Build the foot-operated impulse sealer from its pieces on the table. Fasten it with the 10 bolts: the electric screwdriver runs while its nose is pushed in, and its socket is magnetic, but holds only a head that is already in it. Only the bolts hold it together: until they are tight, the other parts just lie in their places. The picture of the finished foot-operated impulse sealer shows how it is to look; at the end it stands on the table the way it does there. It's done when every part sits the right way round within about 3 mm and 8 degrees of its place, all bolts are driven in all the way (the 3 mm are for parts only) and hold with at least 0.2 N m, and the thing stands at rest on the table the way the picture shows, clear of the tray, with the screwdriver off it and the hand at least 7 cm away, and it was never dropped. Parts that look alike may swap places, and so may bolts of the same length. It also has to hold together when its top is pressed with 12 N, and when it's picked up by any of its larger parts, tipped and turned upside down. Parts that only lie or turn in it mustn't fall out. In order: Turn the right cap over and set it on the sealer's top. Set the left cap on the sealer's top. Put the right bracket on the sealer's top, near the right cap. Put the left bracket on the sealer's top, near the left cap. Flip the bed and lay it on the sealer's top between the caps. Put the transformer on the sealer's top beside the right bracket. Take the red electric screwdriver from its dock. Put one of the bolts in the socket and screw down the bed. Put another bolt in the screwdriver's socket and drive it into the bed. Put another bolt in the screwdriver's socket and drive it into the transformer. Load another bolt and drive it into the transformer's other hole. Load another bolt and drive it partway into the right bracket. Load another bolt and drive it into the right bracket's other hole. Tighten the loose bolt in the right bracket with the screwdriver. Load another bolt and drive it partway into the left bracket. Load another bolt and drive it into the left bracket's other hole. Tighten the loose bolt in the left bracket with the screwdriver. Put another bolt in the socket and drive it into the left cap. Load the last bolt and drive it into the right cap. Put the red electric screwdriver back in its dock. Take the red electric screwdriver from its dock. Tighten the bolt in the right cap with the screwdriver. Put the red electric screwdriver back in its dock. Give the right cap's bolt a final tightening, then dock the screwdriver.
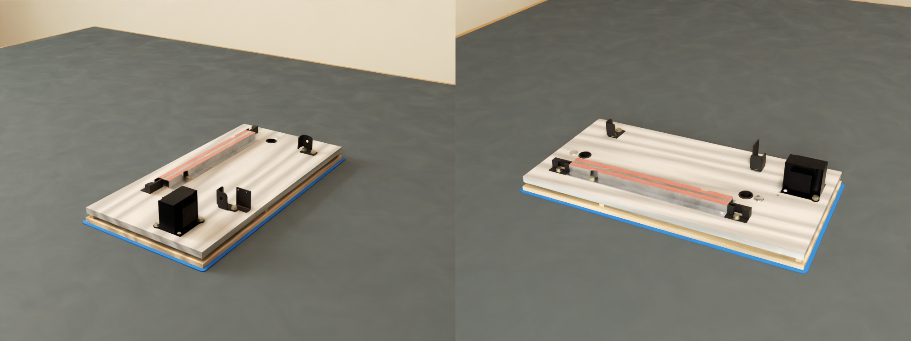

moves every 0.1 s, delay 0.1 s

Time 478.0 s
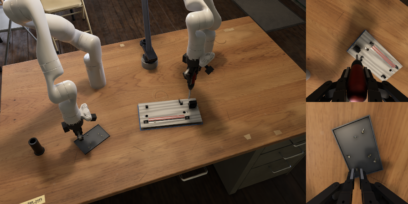C551 R414768417503600499544498410011e389624458 L543729472503600497432500426032e529616543

hold
hold
hold
hold
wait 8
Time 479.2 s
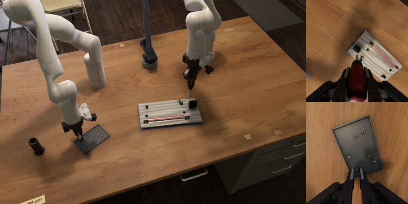C551 R414768417503600499544498410011e389624458 L543729472503600497432500426032e529616543

hold
hold
hold
hold
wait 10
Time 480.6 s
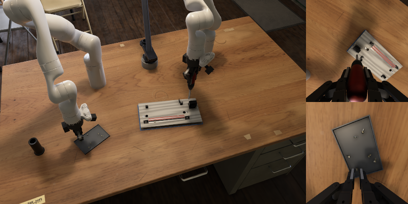C551 R414768417503600499544498410011e389624458 L543729472503600497432500426032e529616543

hold
hold
hold
hold
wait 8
